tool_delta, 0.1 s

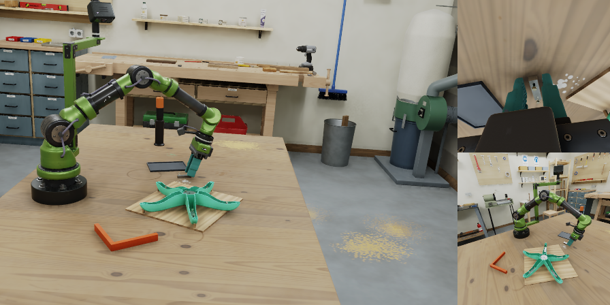R -101 603 1649, -31 95 -10, 30 0 -95, 24. Camera 626, 2 30 95, 100 -7 0

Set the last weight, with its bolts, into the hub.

R502500505500500500500
